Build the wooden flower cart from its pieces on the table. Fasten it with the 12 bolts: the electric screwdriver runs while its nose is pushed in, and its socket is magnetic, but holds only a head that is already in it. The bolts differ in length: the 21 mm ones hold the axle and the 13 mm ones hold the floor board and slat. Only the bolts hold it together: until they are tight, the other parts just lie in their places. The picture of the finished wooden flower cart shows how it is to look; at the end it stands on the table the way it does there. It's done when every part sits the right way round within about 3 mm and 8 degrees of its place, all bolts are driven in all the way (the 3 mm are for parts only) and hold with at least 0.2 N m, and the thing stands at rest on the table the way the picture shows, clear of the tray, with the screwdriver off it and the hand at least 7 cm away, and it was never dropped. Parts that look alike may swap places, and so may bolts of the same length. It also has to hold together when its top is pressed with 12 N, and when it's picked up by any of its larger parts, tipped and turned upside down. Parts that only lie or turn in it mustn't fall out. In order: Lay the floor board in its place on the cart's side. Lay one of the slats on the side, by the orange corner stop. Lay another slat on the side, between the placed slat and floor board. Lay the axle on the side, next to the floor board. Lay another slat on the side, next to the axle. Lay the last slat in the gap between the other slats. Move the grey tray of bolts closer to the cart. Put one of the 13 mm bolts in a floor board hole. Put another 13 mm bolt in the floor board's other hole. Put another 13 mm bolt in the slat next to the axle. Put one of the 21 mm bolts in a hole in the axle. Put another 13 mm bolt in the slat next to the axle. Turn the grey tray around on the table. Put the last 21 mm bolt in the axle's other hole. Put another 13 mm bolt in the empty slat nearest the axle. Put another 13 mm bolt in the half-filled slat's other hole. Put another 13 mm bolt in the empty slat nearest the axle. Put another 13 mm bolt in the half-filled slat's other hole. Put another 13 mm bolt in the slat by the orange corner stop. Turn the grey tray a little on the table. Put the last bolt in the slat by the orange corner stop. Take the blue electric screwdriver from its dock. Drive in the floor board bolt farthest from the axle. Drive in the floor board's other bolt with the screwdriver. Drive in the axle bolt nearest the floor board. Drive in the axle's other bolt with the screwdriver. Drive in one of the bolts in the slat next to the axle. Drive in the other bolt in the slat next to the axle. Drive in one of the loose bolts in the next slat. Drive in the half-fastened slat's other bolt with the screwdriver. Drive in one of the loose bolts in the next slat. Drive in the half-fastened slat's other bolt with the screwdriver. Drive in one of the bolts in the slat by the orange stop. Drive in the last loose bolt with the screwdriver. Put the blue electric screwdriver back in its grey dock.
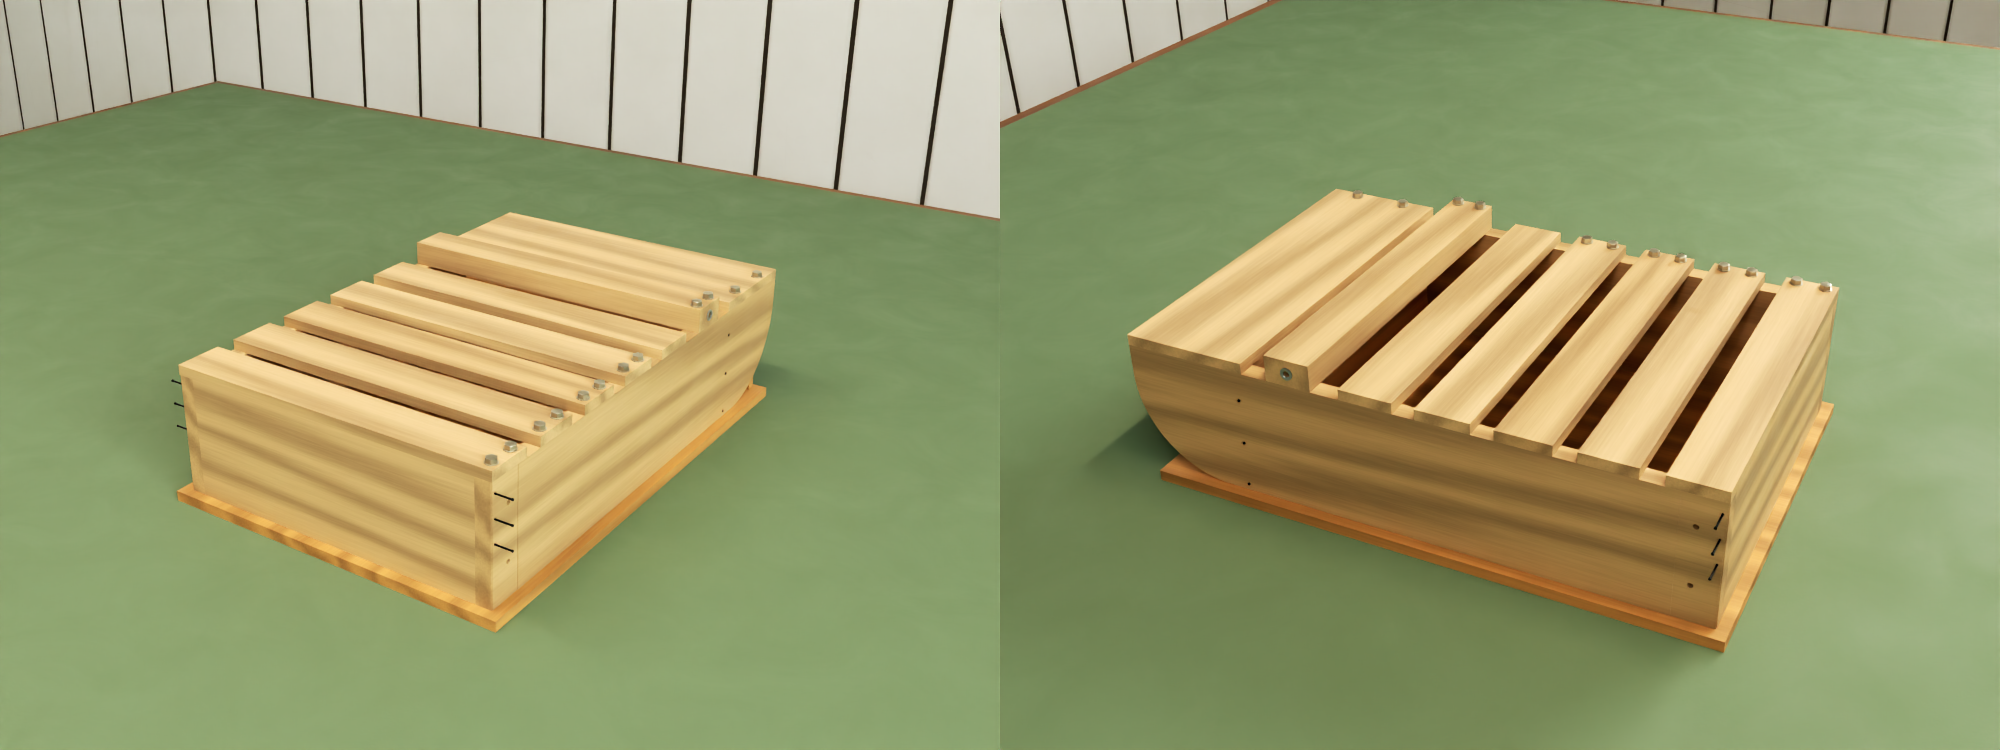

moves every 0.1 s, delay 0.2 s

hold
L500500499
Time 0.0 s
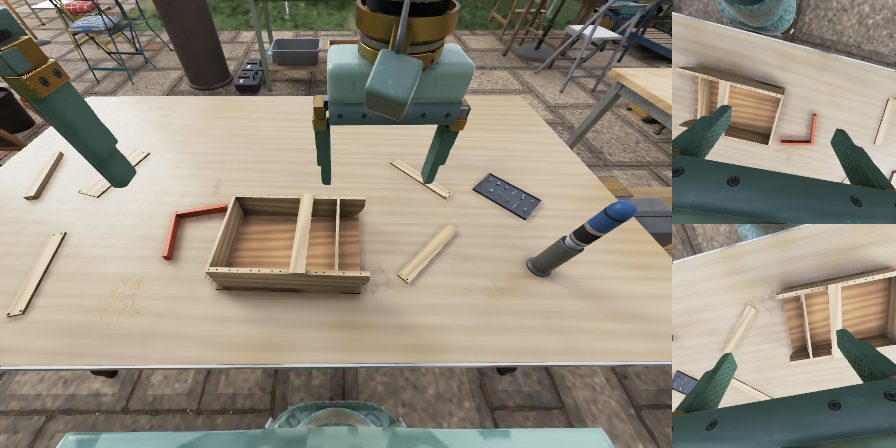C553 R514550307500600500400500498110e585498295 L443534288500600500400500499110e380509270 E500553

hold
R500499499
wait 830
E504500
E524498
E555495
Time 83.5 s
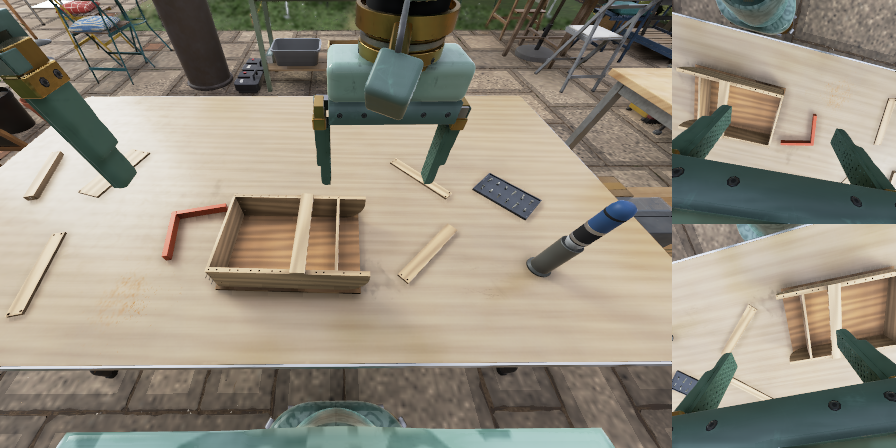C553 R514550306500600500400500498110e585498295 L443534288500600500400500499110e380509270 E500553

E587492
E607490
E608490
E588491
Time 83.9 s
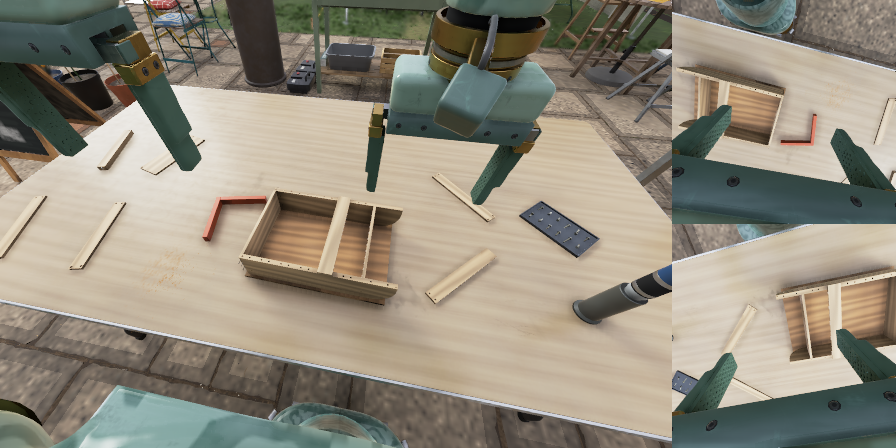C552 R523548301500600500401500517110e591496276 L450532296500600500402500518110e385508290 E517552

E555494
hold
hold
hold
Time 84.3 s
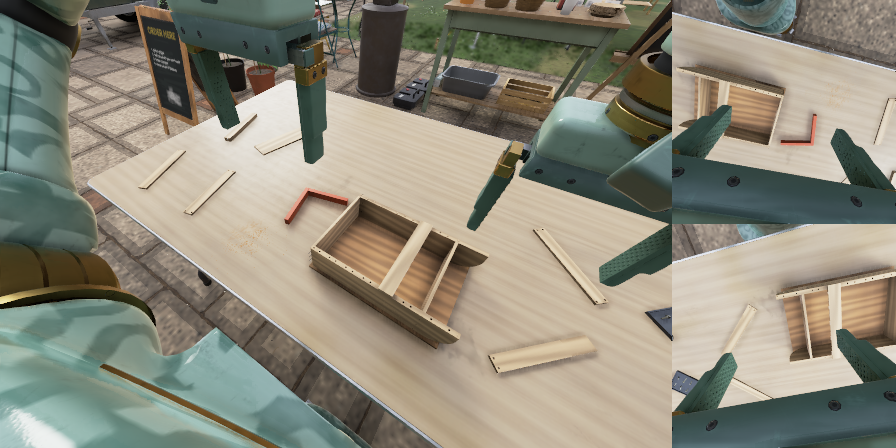C550 R549552284500600500416500554110e602500235 L481536308500600500416500555110e418512328 E534550

hold
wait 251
B500501500
B501507500
B503517500
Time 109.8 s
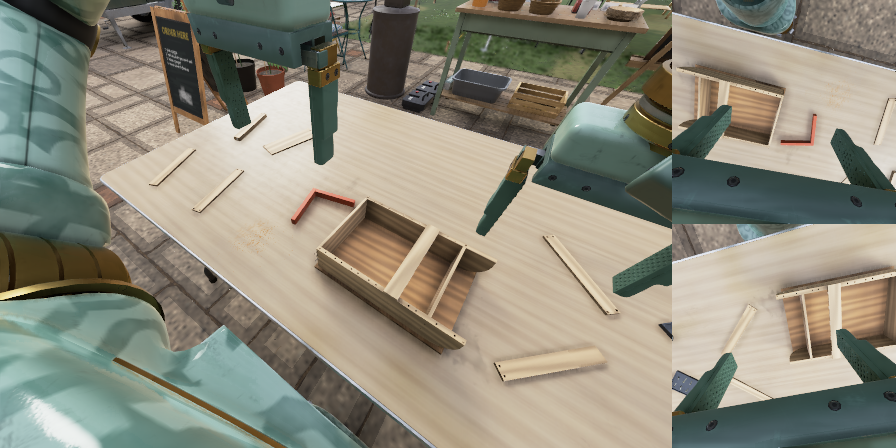C550 R551552282500600500418500557110e602500231 L483536308500600500418500557110e421512330 E535550

B505528500
B506537500
B508545500
L499499500 B509552500
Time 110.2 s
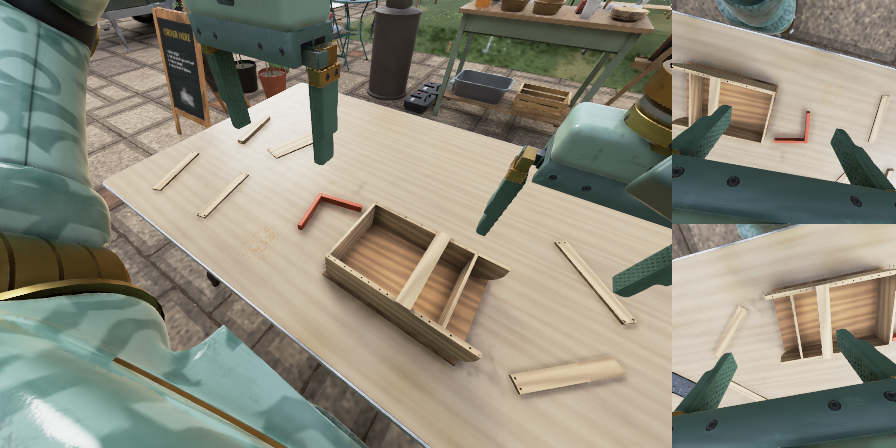C550 R549552287500600500418500557110e599500236 L481535314500600500418500558110e419511336 E535550

B510558500
B510561500
B511562500
B511561500
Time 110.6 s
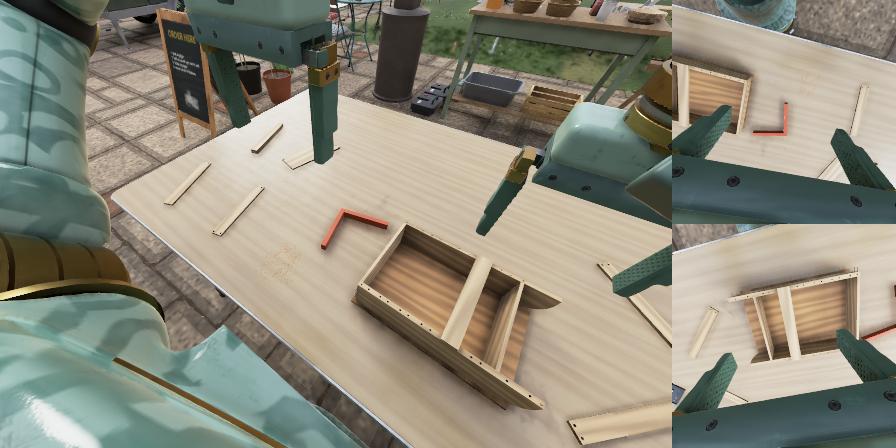C550 R546551287500600500418500557110e597499236 L478535314500600499418500557110e416511335 E535550

B510559500
B509554500
B508548500
B507540500
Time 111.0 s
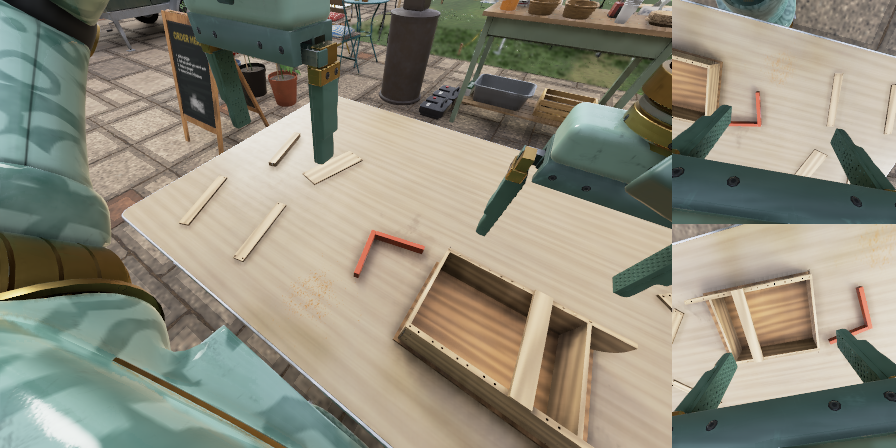C550 R548553288501600500417500556110e599501237 L480537314500600499418501557110e418513335 E535550

B505530500
B503519500
B501509500
hold
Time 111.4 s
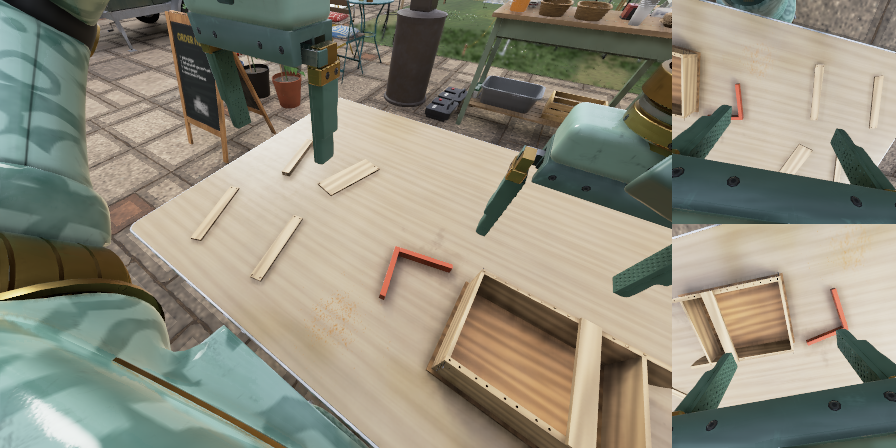C551 R549553284501600500418501557110e601501233 L481537311500600499418501557110e419513332 E535550

hold
hold
hold
hold
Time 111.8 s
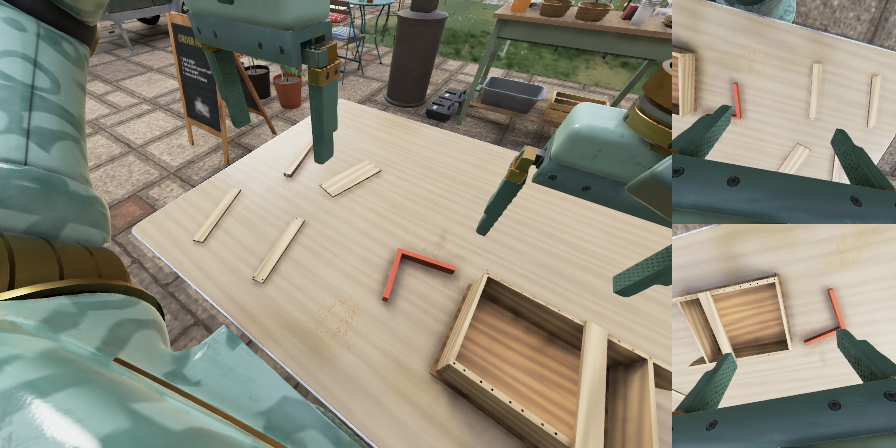C550 R554549283500600500418500557110e605497232 L486533309500600499418500557110e423509331 E535550

hold
hold
hold
hold
hold
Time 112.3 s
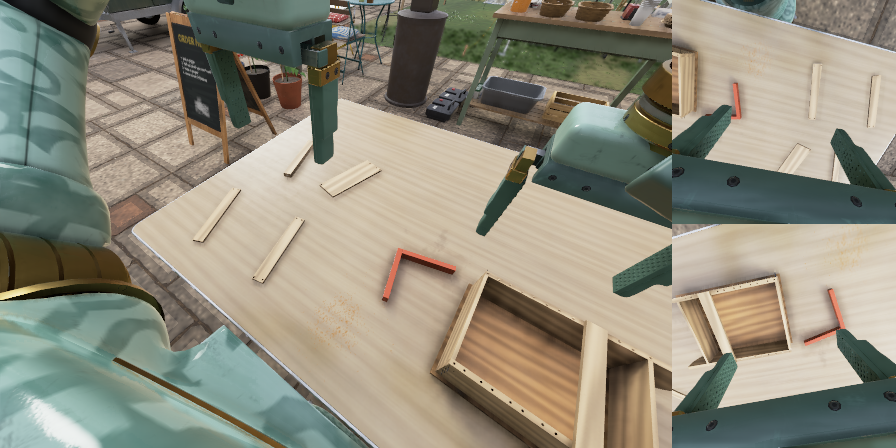C550 R554549283500600500418500557110e605497232 L486533309500600499418500557110e423509330 E535550

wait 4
R500504500 L500504500
R501513501e503513504 L501512501
R501520501e506522506 L501519501e498513501
R501521501e506524506 L501521501
R499514499 L499515499
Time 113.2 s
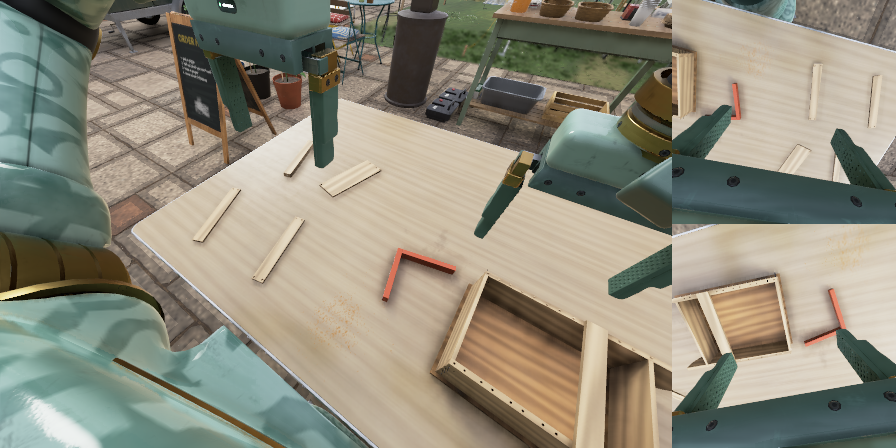C550 R554553283500600500418500557110e606502234 L486537309500600499418500557110e423512331 E535550

R498506497 L498507497
L498500497
L499500498
hold
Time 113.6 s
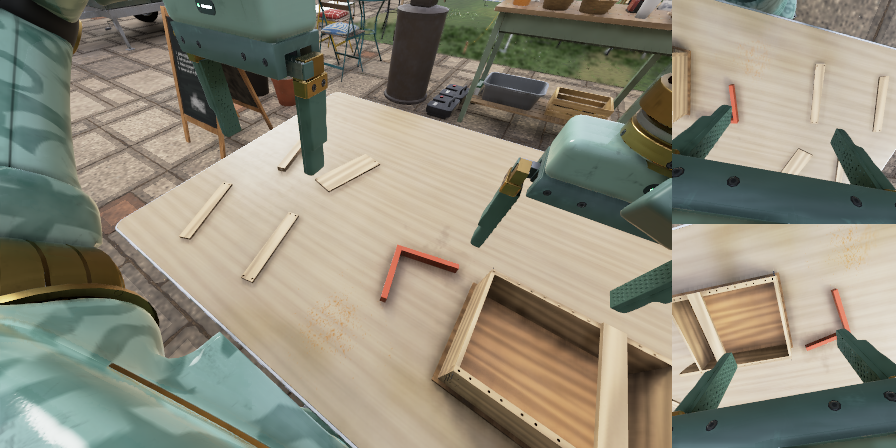C550 R550552275501600500417500556110e604499228 L482536301500600500418500557110e420509324 E535550

R500500500
hold
hold
hold
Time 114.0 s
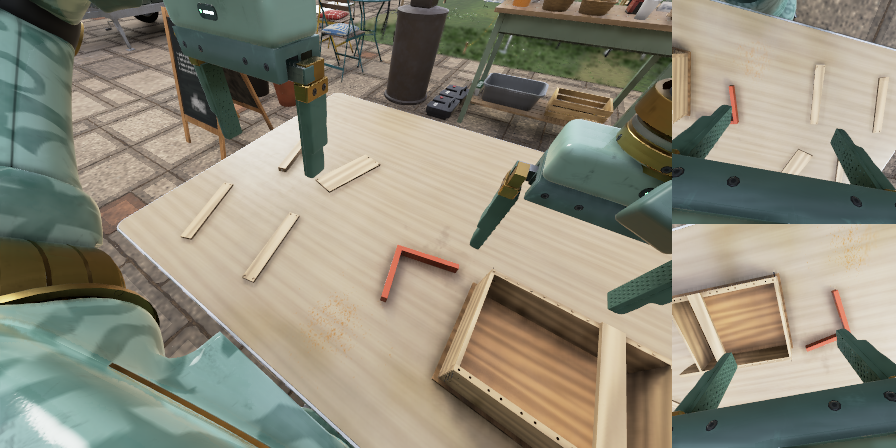C550 R552554280500600500418500557110e606501232 L484538307500600499418500557110e421512329 E535550

hold
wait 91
L500499502500497500500
L501500507500493500500
L503501513500487500500
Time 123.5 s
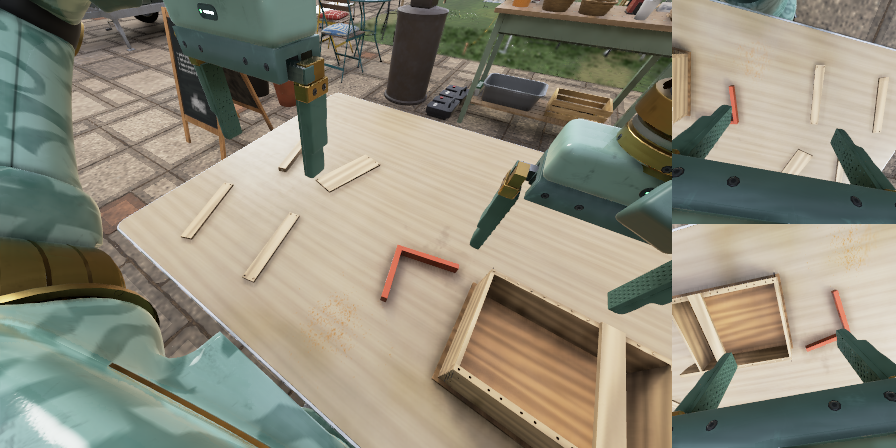C550 R552554280500600500418500557110e606502232 L484538307500600499417500556110e421512330 E535550

L504502519500481500500
L505504525500475500500
L505506529501470500500
L505509531501468500500
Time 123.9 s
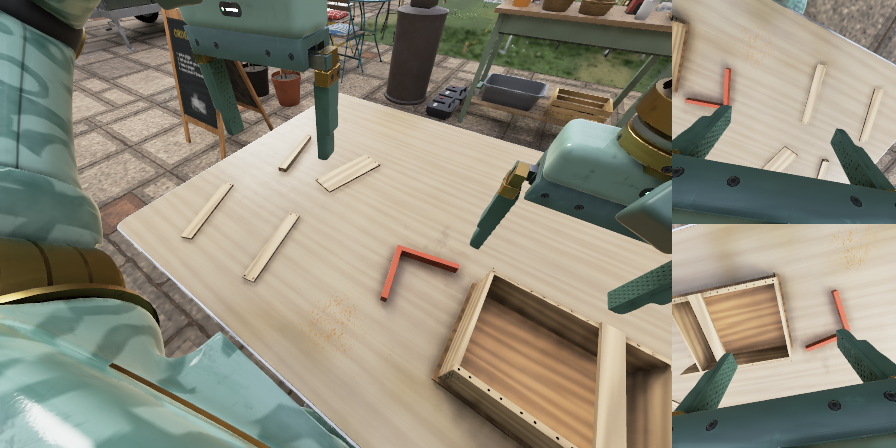C550 R552554280500600500418500557110e606502232 L486539315500600499405500531110e421513330 E535550

L506511532501468500500
L508514534501467500500
L509515535501467500493
L509517535500467500500
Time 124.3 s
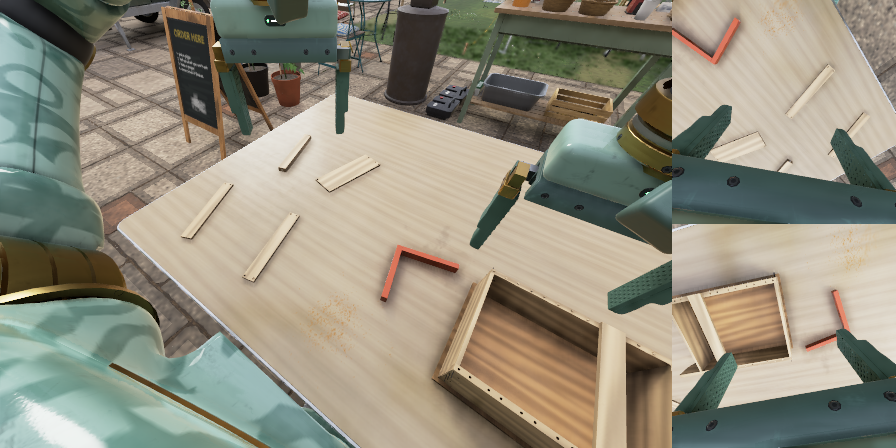C550 R552554280500600500418500557110e606502232 L489544329500600499401500483110e422516331 E535550

L508519534501468500490
L507521533501468500500
L505523532501467499496
L505525533501467499500
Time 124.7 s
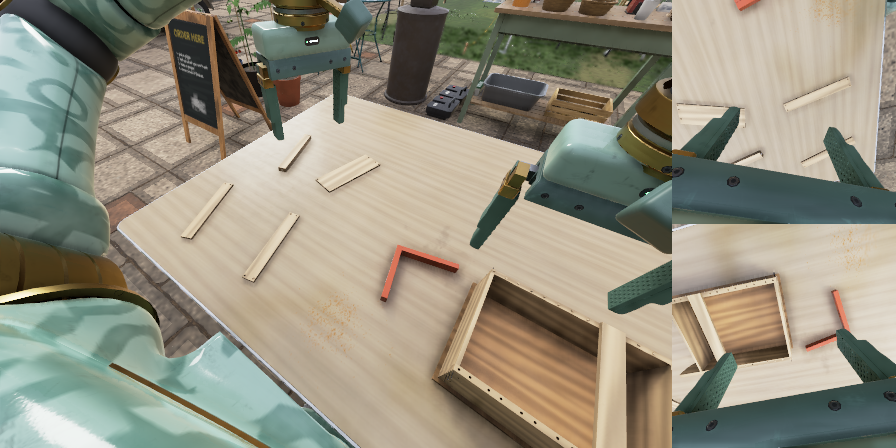C550 R552554280500600500418500557110e606502232 L492552344499600499421499439093e425521334 E535550

L505527534501467500500
L506529535501467500500
L507530534501468500500e513521506
L507531533501468500500
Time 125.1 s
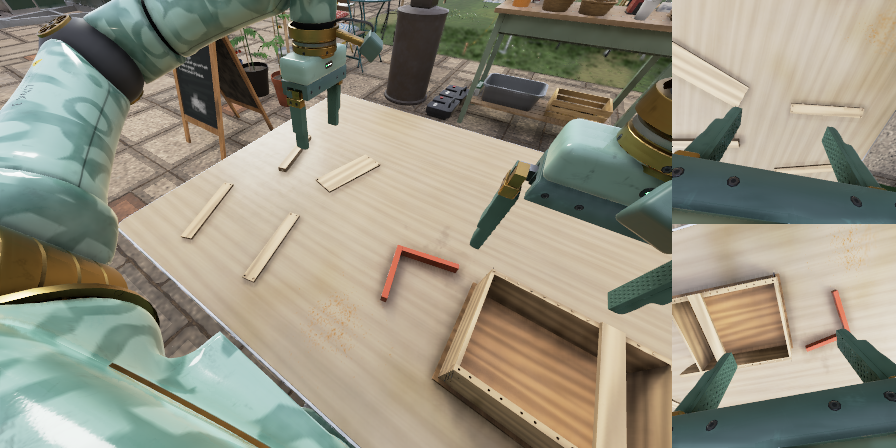C550 R552554280500600500418500557110e606502232 L494564359500600499459499409089e428528336 E535550

L508534533501468500500
L508536533501467499500
L507538532502467499500
L507539531502468500500
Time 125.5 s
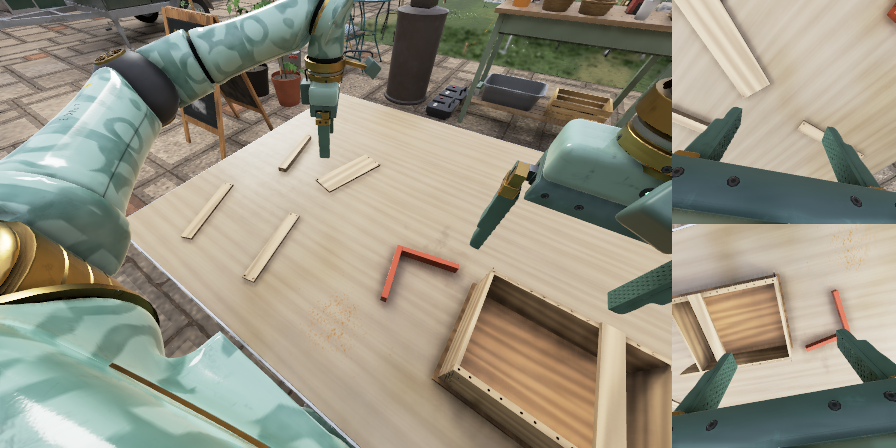C550 R552554280500600500418500557110e606502232 L497578374500600499506499400089e435537338 E535550

L508540531501469500500
L507539528501473500500
L506536523501479499500
L504531515501486499500
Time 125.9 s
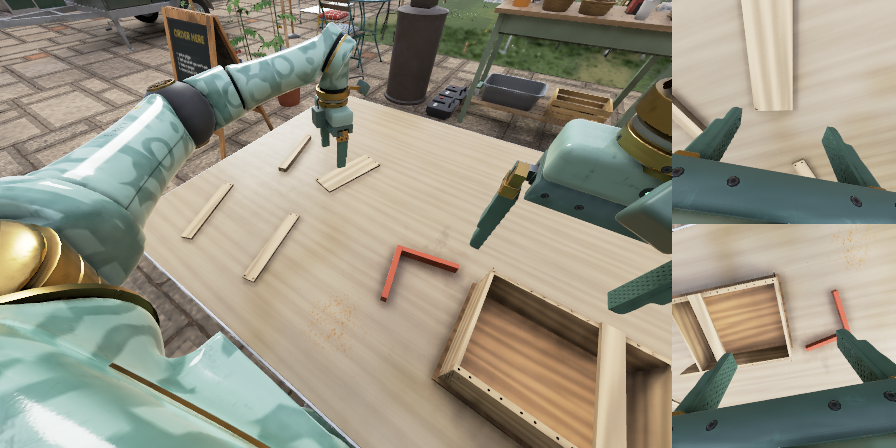C550 R552554281500600500418500557110e606502232 L500595387499600499549499413089e446546339 E535550

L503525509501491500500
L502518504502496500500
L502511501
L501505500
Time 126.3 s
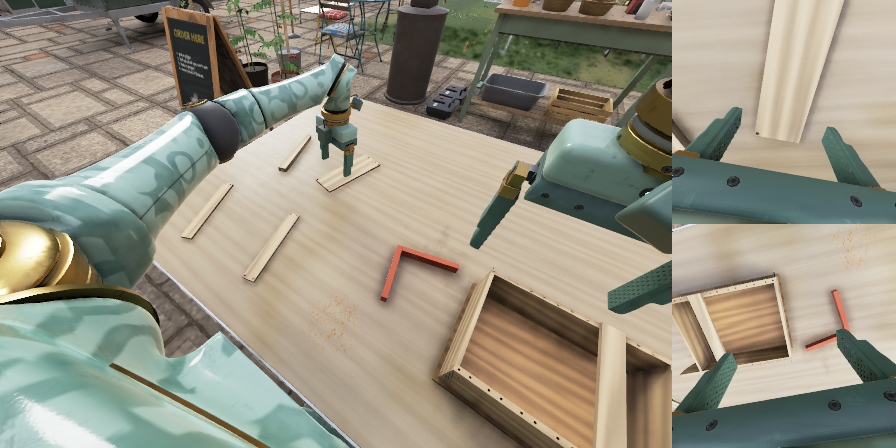C550 R552554280500600500418500557110e606501232 L501607391499600499562500422089e452552338 E535550

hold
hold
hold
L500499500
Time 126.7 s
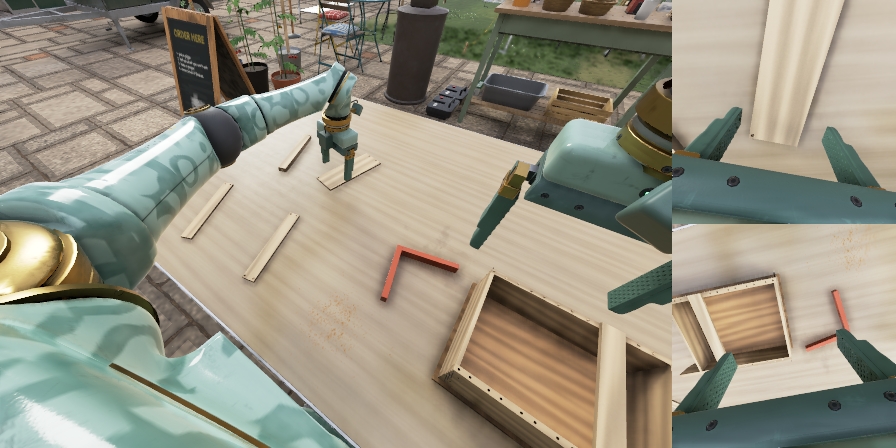C550 R552554280500600500418500557110e606502232 L501608391500600500562500421089e451552338 E535550

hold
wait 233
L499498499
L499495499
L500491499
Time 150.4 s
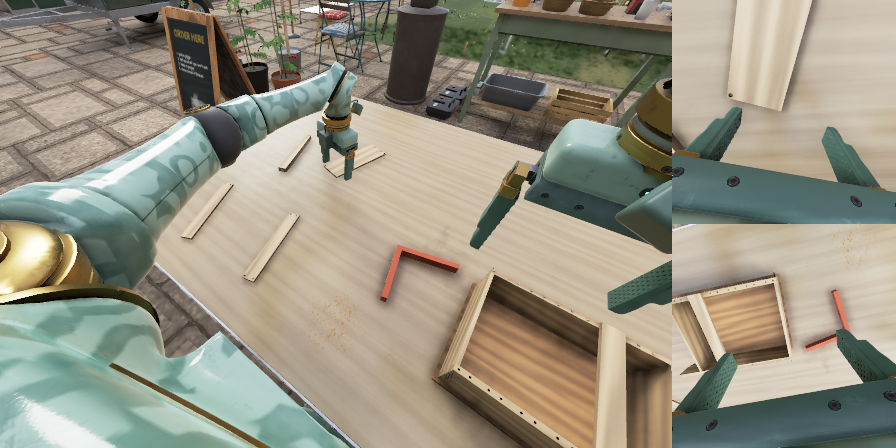C550 R552554280500600500418500557110e606502232 L501608392500600500562501421089e451552338 E535550

L501487499
L501484499
L500482499
L500484498
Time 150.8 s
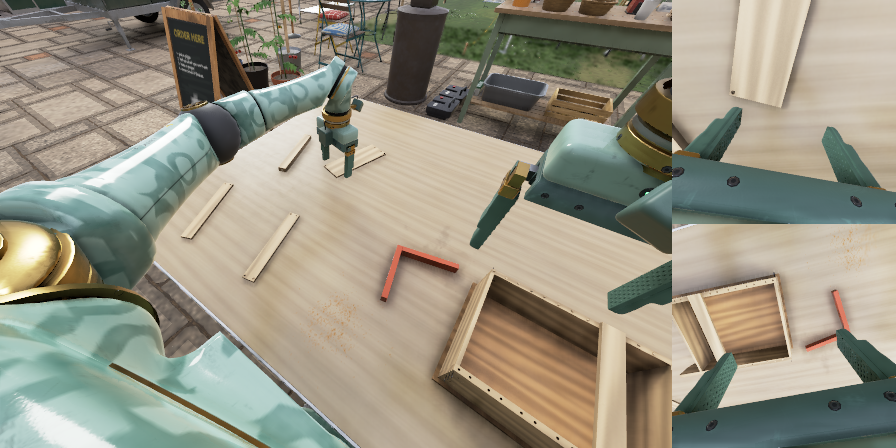C550 R552554280500600500418500557110e606502232 L501604391500600500562501421089e451550339 E535550

L500487499
L500492499
hold
L500498500
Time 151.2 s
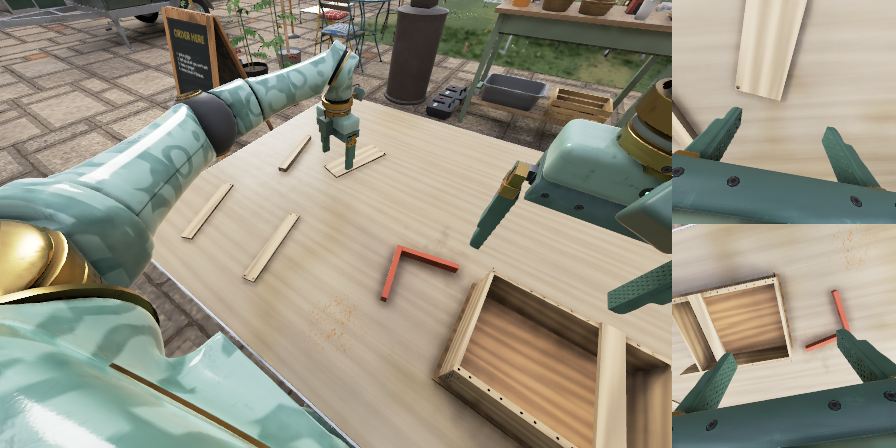C550 R552554280500600500418500557110e606502232 L501598391500600500562501421089e451547339 E535550

hold
hold
hold
hold
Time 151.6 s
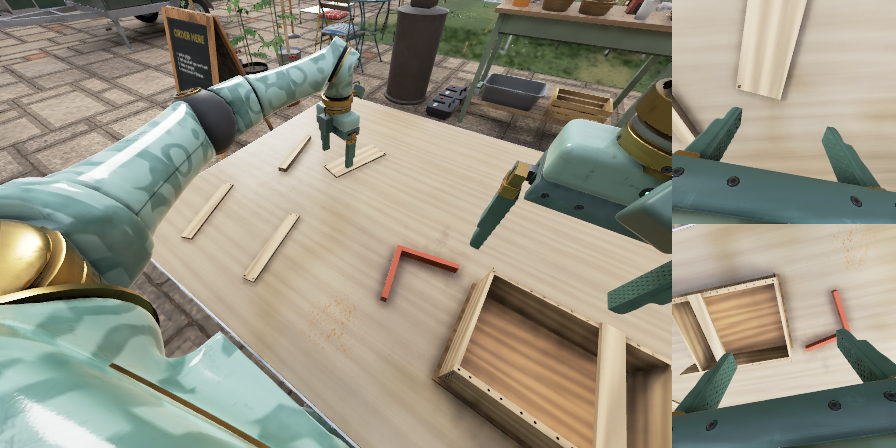C550 R552554280500600500418500557110e606502232 L502598391500600500562501421089e451547339 E535550

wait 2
B500503500
B500512500
B500524500
B500536500
B500546499
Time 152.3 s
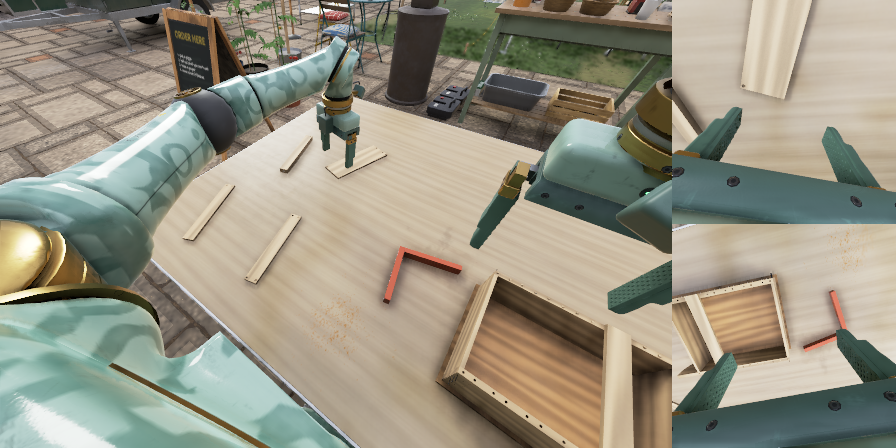C550 R549554282500600500418500557110e602502235 L499598393499600501562501421089e447547341 E535550

B500551499
B500551499
B500547500
L500499499 B500539500
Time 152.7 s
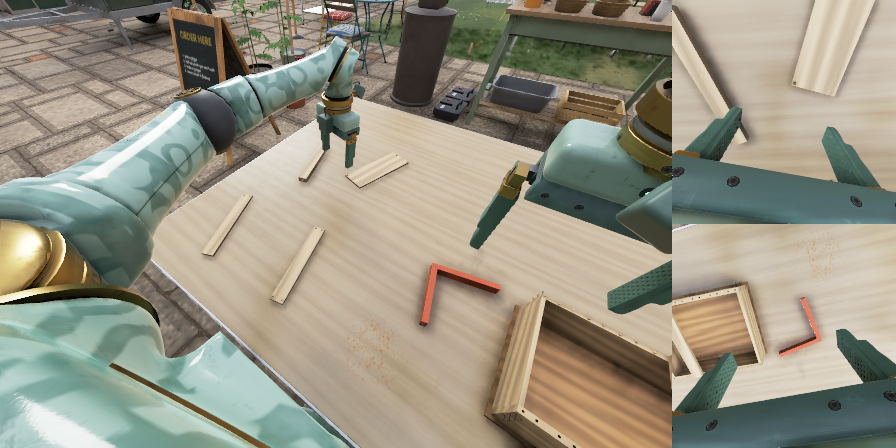C550 R545552285500600500418500557110e599500236 L495596395500600500562500421089e444545343 E535550

B500528500
B500515500
hold
hold
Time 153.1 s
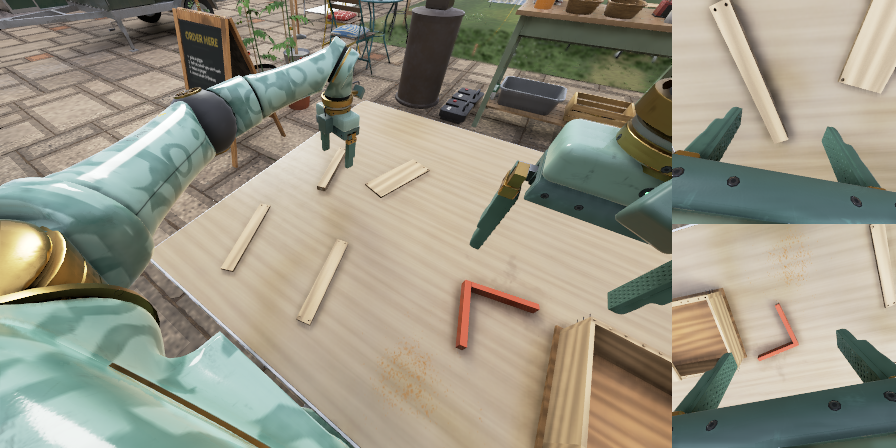C550 R550555282501600500417501556110e605502234 L499599392500600500563500422089e449547339 E535550

hold
hold
hold
hold
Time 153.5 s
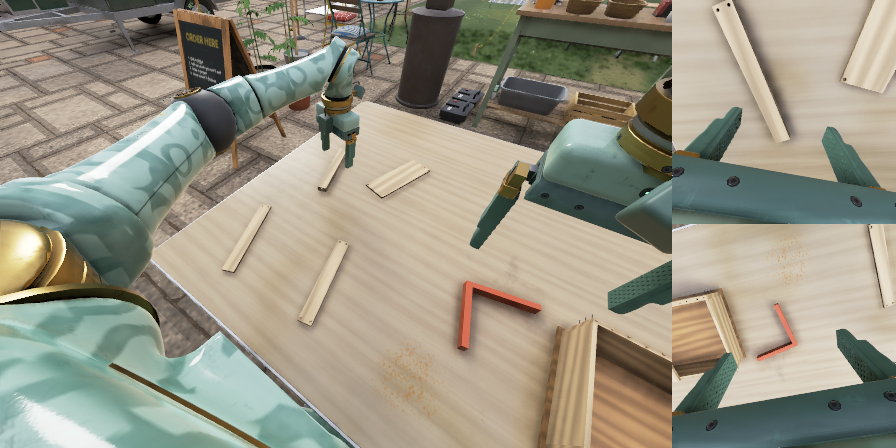C550 R551555281500600500417500556110e605502234 L499598391500600500563500422089e449547339 E535550

hold
hold
hold
hold
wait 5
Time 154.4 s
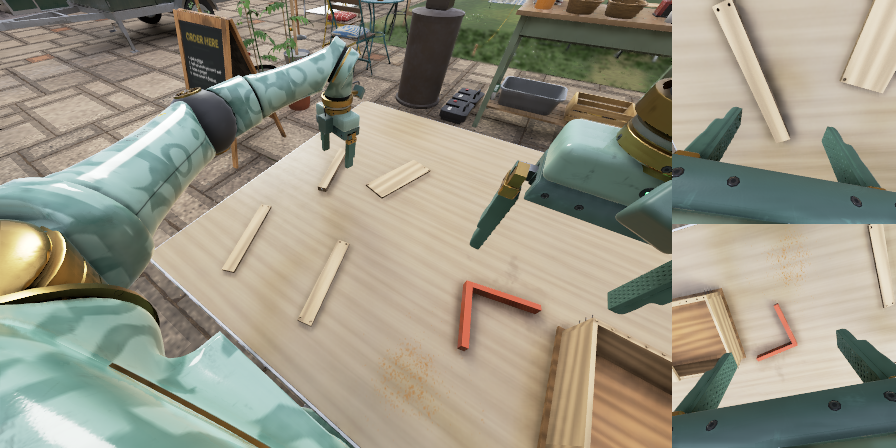C550 R551555281500600500417500556110e605502234 L499598391500600500563501422089e449547339 E535550

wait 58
L500497499
L500495499
L502492499
L506490498
L513491495
L521494492500501500500
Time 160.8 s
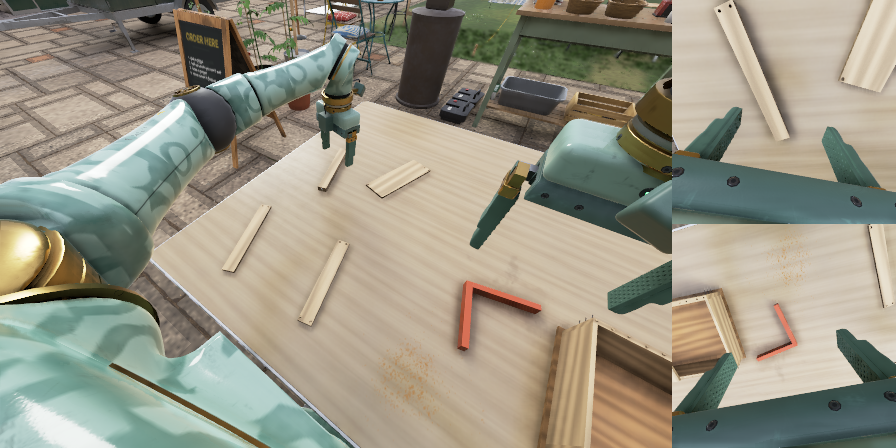C550 R551555281500600500417500556110e605502234 L500596391500600500563501422089e450546339 E535550

L529500489
L535506487500501500500
L539510485500502500500
L541512484
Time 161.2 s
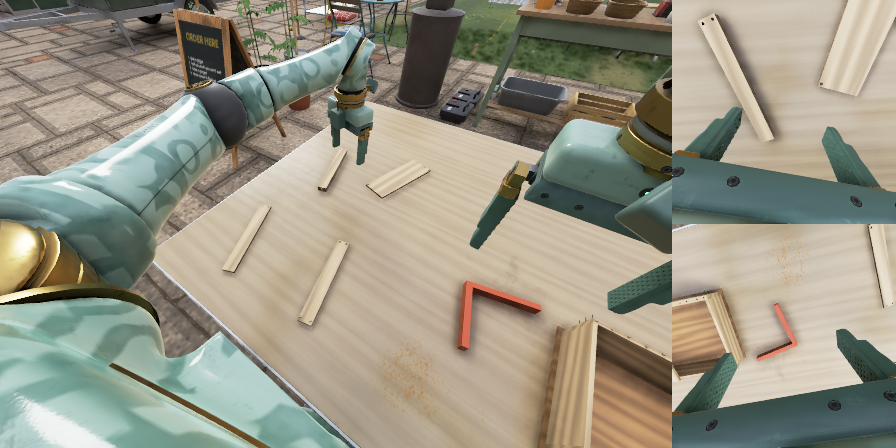C550 R551555281500600500417500556110e605502234 L510595388500600500562500421089e459546338 E535550

L535514486500501500500
L527516489
L517516493
L509516496
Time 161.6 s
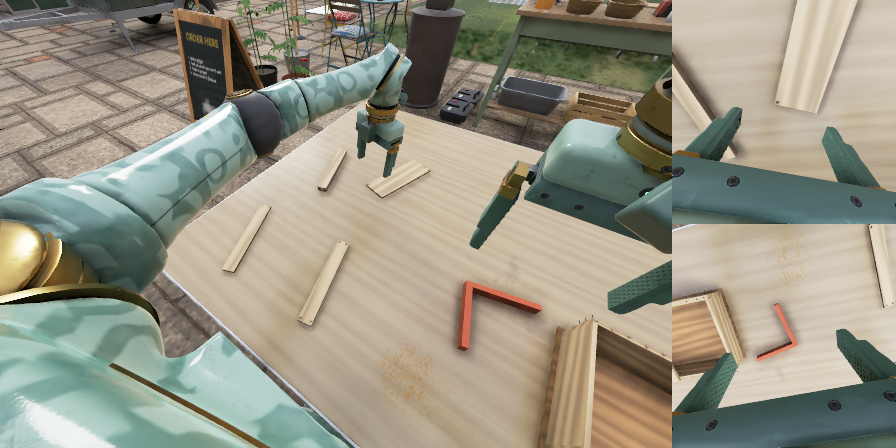C550 R551555281500600500417500556110e605502234 L526601382499600500560500420089e472548335 E535550

L503513498
L501509499
L500505500
hold
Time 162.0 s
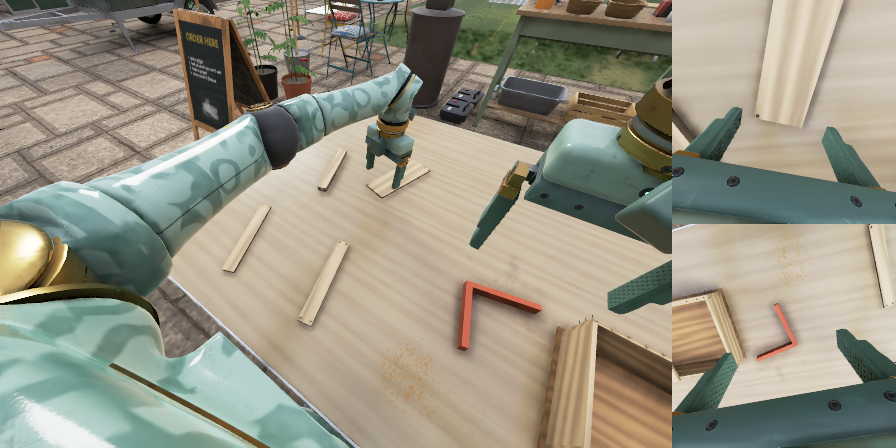C550 R551555281500600500417500556110e605502234 L530607381499600500560500420089e474551334 E535550

hold
hold
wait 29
L499501500
L499505500
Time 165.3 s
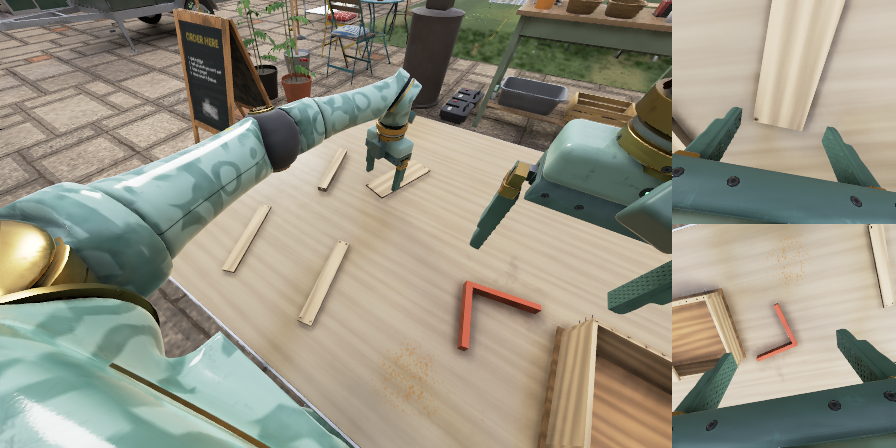C550 R551555281500600500417500556110e605502234 L530608381499600500560500420089e475551334 E535550

L500510500
L500514500
L499515500
L499513500
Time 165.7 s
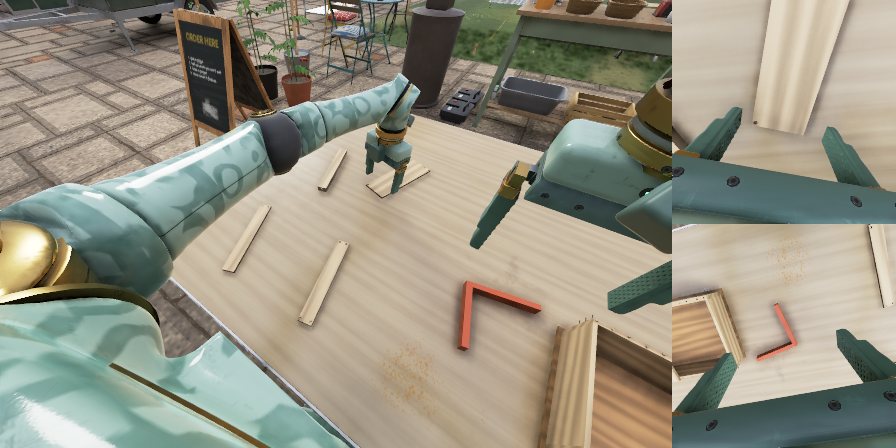C550 R551555281500600500417500556110e605502234 L530612381499600500560500420089e475553333 E535550

L499509500
L499505499
hold
hold
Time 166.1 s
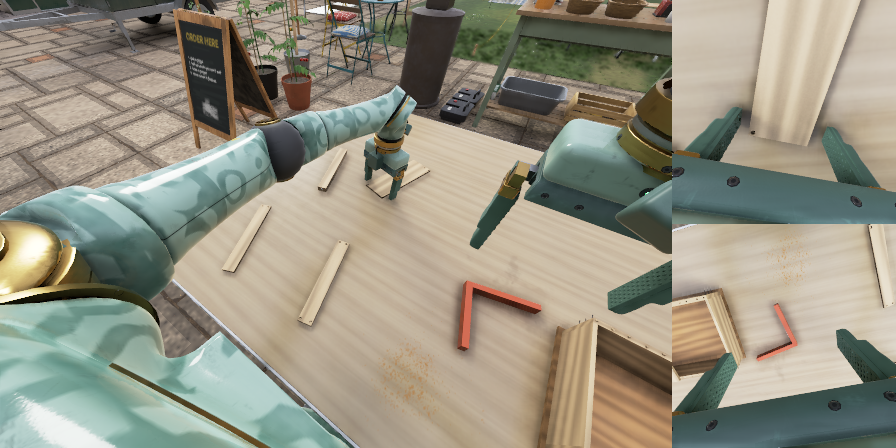C550 R551555281500600500417500556110e605502234 L529617381499600500560500420089e476555332 E535550

hold
L500500500500501500460
L499500500500500499460
L500499499500500499460
L499499499500500500490
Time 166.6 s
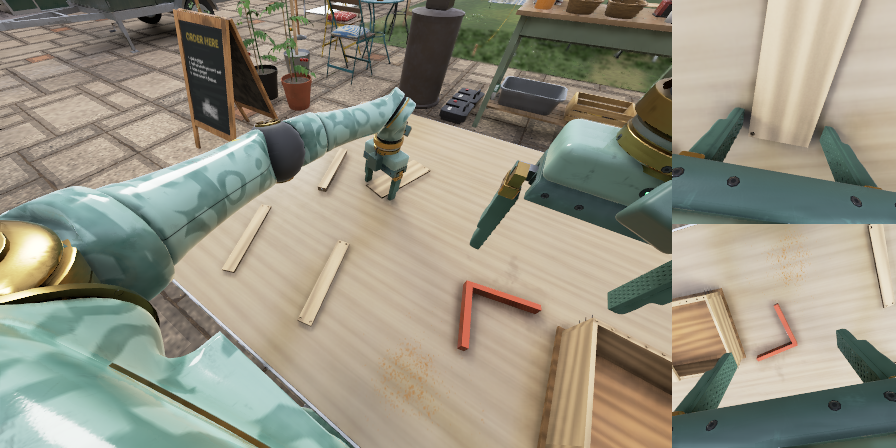C550 R551555281500600500417500556110e605502234 L529617381500600500560500420066e475556333 E535550

L500499499500500500490
L500499500501500500490
hold
L499499500500500500500
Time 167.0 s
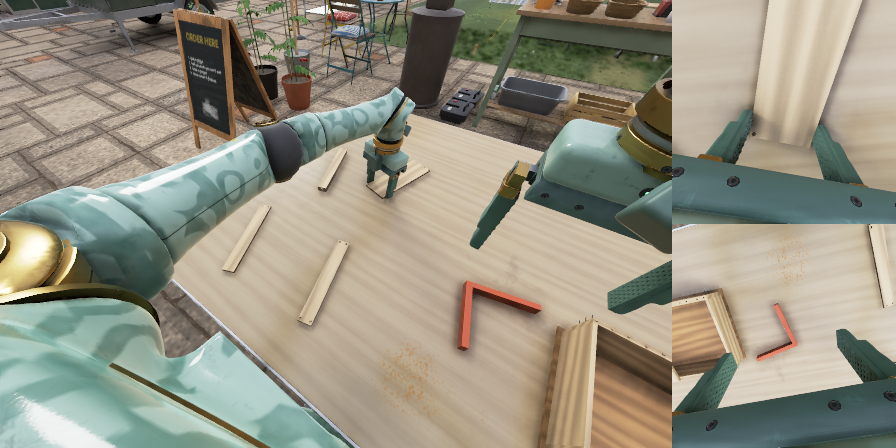C550 R551555281500600500417500556110e605502234 L529617381500600500560500420066e475556333 E535550

hold
hold
hold
hold
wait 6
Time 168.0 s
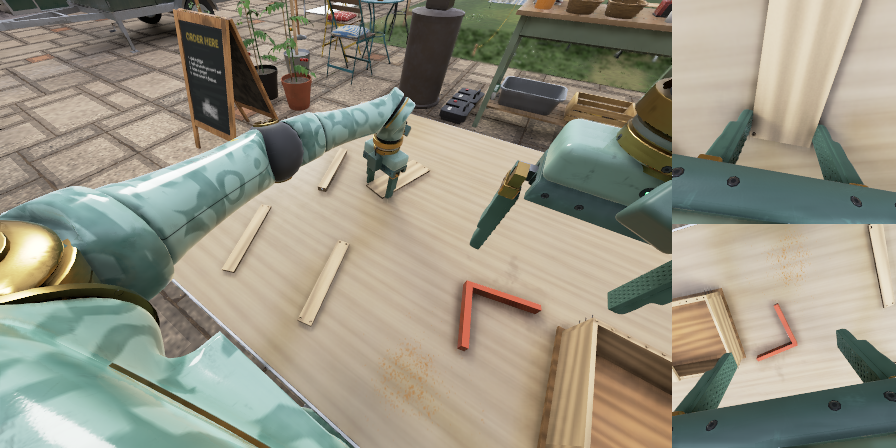C550 R551555281500600500417500556110e605502234 L529617381500600500560500420066e475556333 E535550

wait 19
E495501
E475504
E443509
E410514
E384517
E373519
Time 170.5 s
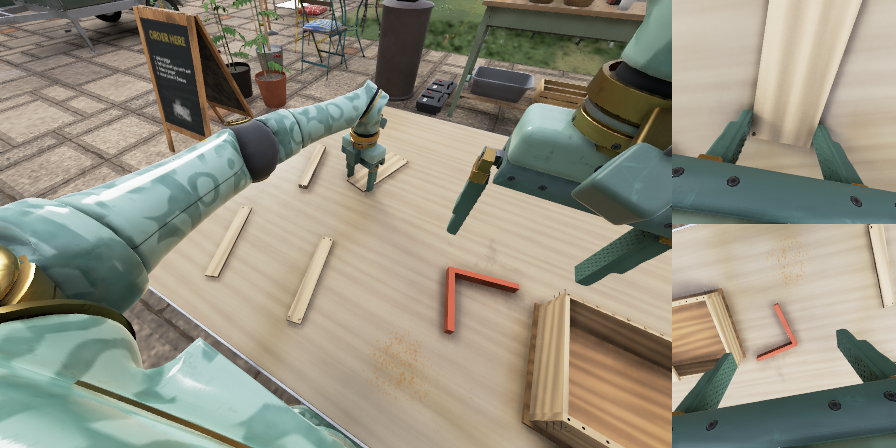C551 R545554285500600500413500550110e603501241 L516616383500600500566500424066e466555331 E524552

E379518
E401515
E436509
hold
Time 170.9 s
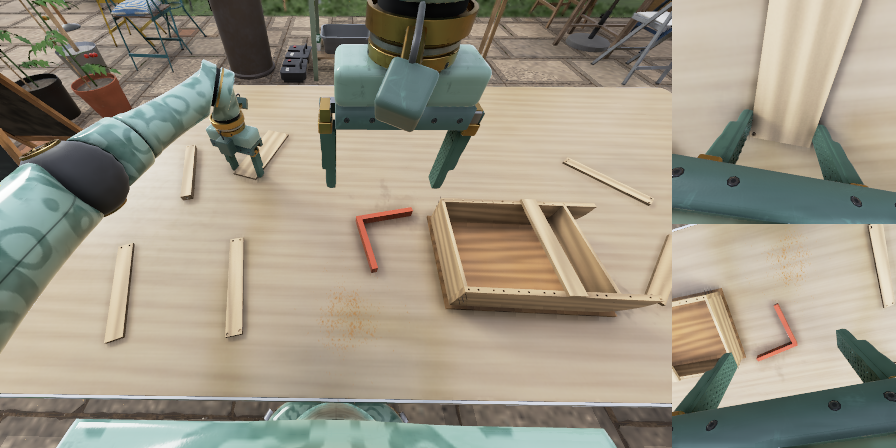C555 R513551299500600500400500502110e584498288 L440613371500600500594500465066e421552301 E495556

hold
hold
hold
hold
